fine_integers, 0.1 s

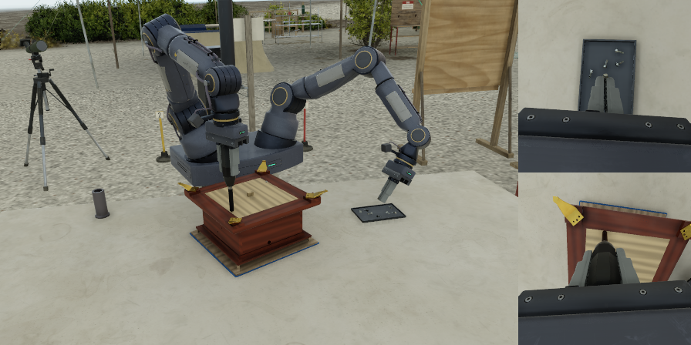R 523 -256 264, 0 0 -100, -95 -31 0, 31. L 533 271 54, -5 -55 -83, -95 29 -14, 2. Base. Camera 1470 -656 659, -83 42 -37, 47 88 -3
52299,-25626,26383,-25389,18459,-57,3142,53348,27064,5408,15532,-22015,6164,170,0,0,0

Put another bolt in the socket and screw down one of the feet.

52208,-25675,25927,-25389,18462,-80,2144,53254,27095,5755,16897,-19606,6253,0,1,0,-1
